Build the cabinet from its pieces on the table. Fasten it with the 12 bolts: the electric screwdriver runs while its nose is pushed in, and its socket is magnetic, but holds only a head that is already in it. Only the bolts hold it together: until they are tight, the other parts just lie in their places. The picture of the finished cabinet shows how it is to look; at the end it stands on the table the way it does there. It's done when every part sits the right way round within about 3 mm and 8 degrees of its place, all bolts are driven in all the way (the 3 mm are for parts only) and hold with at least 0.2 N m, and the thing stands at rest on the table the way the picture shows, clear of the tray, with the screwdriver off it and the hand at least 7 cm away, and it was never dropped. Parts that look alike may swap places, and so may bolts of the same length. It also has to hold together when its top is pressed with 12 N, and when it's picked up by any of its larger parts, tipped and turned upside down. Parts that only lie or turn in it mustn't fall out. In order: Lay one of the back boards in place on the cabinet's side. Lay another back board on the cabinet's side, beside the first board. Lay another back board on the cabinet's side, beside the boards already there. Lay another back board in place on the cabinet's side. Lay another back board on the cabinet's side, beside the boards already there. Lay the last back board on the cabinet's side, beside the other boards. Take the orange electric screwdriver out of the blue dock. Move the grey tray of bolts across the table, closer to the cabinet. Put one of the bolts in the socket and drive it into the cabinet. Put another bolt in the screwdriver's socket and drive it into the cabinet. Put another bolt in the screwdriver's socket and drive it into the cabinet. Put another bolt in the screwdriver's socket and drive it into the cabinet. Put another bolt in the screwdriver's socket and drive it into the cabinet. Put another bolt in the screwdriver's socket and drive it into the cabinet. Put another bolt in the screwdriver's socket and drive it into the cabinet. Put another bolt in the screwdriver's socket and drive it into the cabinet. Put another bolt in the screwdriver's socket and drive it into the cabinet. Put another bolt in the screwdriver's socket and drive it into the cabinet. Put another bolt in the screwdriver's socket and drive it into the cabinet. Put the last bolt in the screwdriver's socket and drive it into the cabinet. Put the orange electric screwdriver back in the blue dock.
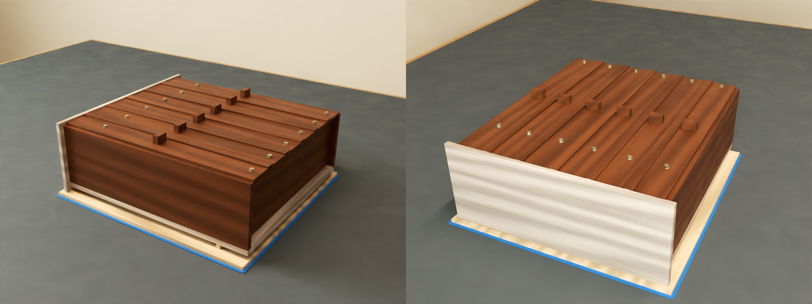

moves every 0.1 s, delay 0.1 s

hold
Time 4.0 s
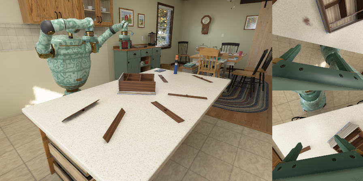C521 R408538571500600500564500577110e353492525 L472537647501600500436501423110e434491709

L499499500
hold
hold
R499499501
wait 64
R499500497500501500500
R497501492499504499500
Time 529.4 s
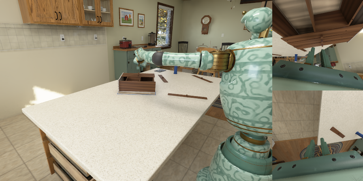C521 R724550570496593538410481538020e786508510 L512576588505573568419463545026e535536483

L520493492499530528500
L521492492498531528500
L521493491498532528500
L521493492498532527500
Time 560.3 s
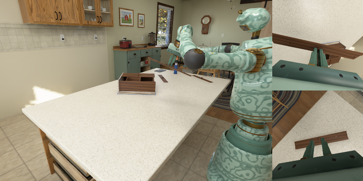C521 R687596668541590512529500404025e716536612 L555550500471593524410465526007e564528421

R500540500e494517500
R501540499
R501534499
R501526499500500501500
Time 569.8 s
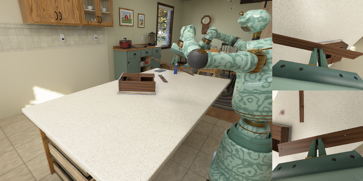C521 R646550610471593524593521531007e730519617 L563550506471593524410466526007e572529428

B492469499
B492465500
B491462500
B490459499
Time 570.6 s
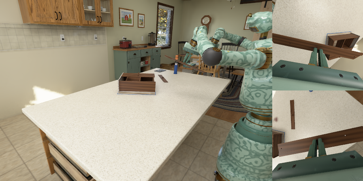C521 R676550632471593524593521531007e759519638 L592550529471593524410465526007e601529450

B487447499
B487445499
B487444499
B486443499
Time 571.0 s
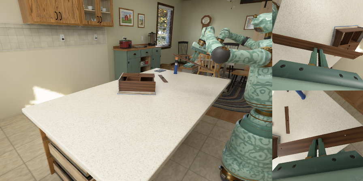C521 R695550647471593524593521530007e778519653 L611550544471593524410465526007e620529465

B486441499
B486441499
B485441499
B485441499
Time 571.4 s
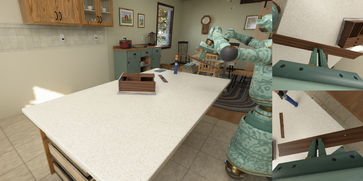C521 R717551663471593524593521530007e800519669 L632550560472593524410466527007e641529482

B486440499
B486441499
B486442499
L500499499 B486443499
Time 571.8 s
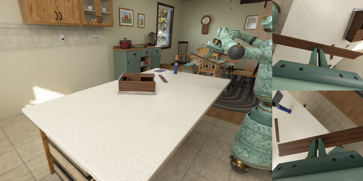C521 R738551679471593524593521530007e821519684 L653550577472593524410466527007e661529498

B486443499
B486444499
B487447499
B487449499
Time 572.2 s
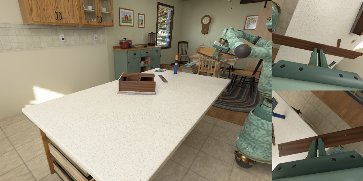C521 R759550694471593524593521529007e842519699 L674550592472593524410465527007e681529513

R500499499 B488451499
B489453499
B489456499
B490458499
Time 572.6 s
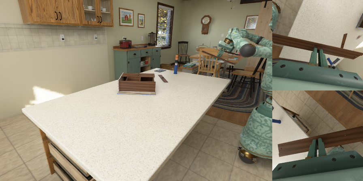C521 R776550707471593524593521529007e859519712 L690550605472593524410466528007e698529526

B491461500
B491465500
B492468499
B493472499
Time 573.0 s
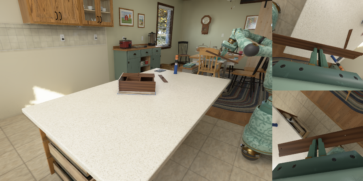C521 R789550716471593524593521529007e872519721 L704550615472593524410465528007e711529536

B494475500
B495479500
B496482500
B497486500
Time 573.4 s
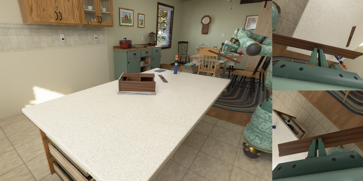C521 R797550722471593524593521529007e880519727 L711550621472593524410465528007e719529542

B498490500
B498495499
B499498500
B500496504
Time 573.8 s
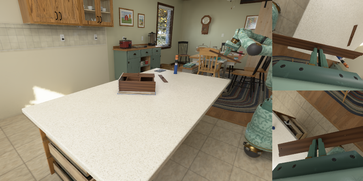C521 R800550724471593524593521529007e883519729 L714550622472593524410465528007e721529543

B500492511
B500487518
B501481524
B501476531
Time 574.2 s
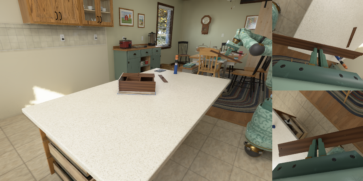C521 R796550725470593523592521534007e879519734 L716550619471593523409466523007e727529541

B501471537
B501466543
B502461549
B502457554
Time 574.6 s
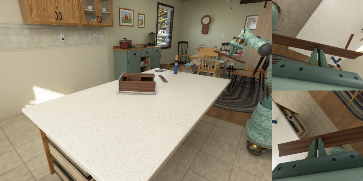C521 R788550728468593519587521545007e869519748 L722550613468593519407465511007e743529537

B502453560
B503450564
B504446569
B504444572
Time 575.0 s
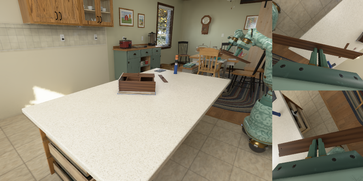C521 R775550730465593513577521561007e851519765 L732550605465593513406465493007e768529534

B504441575
B504438578
B504436581
B505436582
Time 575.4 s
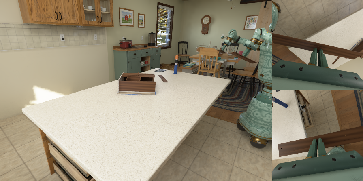C521 R759550730463593504560521577007e825519782 L747550598463593504411465472007e798529537

B505434584
B505433585
B505433585
B505434584
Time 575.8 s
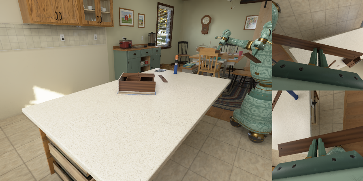C521 R743550726463593494539521590007e793519792 L764550595463593494421465450007e828529549

B505435584
B505437581
B505438579
B504439577
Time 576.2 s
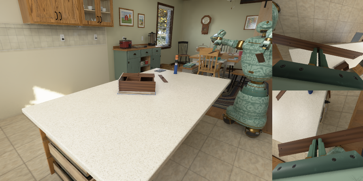C521 R728550717465593485515521597007e760519793 L781550595466593486435465432007e855529567

B503442573
B503446569
B503449565
B503452561
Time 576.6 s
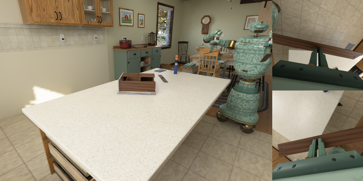C521 R717550707469593478495521598007e733519789 L795550599469593479451465420007e873529587

B503456555
B502459552
B501464546
B501469539
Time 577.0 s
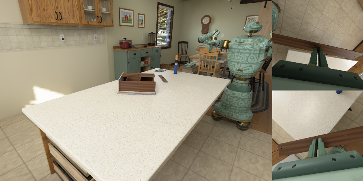C521 R711550698473593474479521596007e713519781 L804550604473593474464465413007e884529604

B501474532
B501479527
B500484520
B500490513
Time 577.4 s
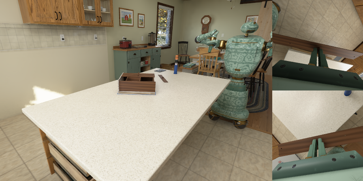C521 R708550693475593472472521594007e703519776 L809550607476593472472466410007e888529614

B500496506
hold
hold
hold
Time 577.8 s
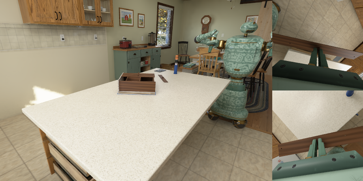C521 R708550692476593471471521593007e702519776 L810550607476593472473466410007e889529615

hold
hold
hold
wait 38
B500499500
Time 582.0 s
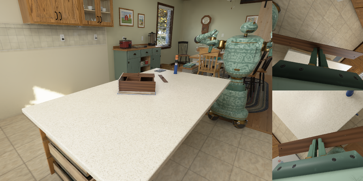C521 R708550693476593471471521593007e702519776 L810550607476593472473466410007e888529615

B500495500
B500491500
B500487500
B501483500
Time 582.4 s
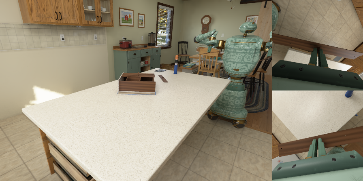C521 R705550695476593471471521593007e700519778 L807550610476593472473466410007e886529618

B501479500
B500475500
B500471501
B501467501
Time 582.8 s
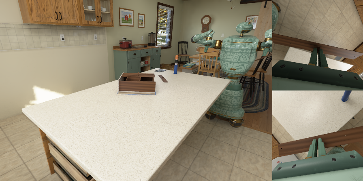C521 R697550701476593471470521593007e691519784 L799550616476593472473466410007e878529624

B501463500
B501460500
B501457501
B501453501
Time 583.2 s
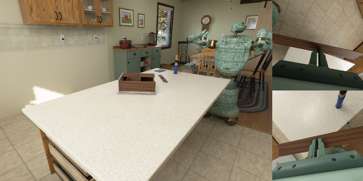C521 R683550712476593471470521593007e678519795 L786550627476593472473466410007e864529635

B501450500
B501447500
B501445501
B501443501
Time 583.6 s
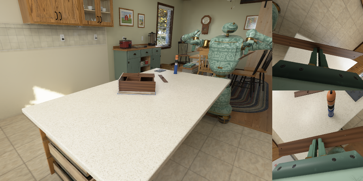C521 R666550726476593471470521593007e660519809 L768550641476593472473466410007e847529649

B501440500
B501437500
B502435501
B502434501
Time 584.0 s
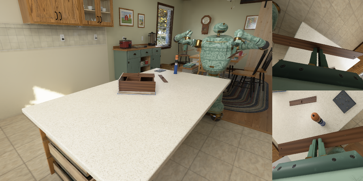C521 R644550742476593471470521593007e639519825 L747550658476593472473465410007e826529666

B501434500
B501433501
B502432501
B502430501
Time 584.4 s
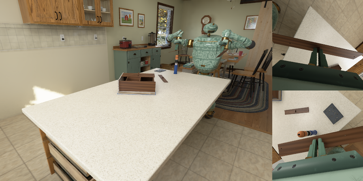C521 R622550760476593471470521593007e615519843 L724550676476593472474465410007e803529684

B501432500
B501431500
B502432501
B502431501
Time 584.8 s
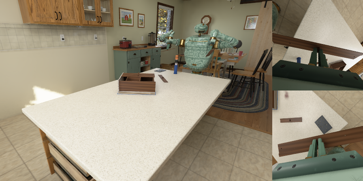C521 R598550778476593471470521593007e592519861 L701550694476593471474465410007e779529703

B501433500
B501433501
B501435501
B501437500
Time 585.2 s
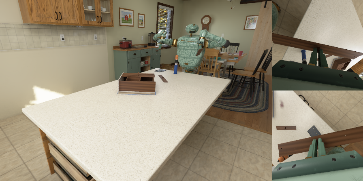C521 R575550796476593471470521593007e569519879 L678550712476593471474465410007e757529721

B502438500
B502441501
B501443501
B501444500
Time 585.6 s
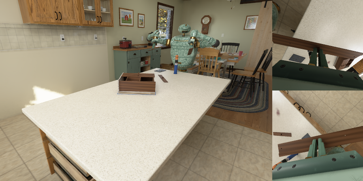C521 R555550811476593471469521593007e548519895 L658550728476593471474466410007e736529737

B501448500
B501450501
B501453501
B501457500
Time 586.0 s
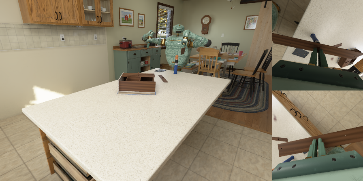C521 R537550825476593471469521593007e531519908 L641550741476593471474465410007e719529750

B501460500
B501463501
B501467501
B501471500
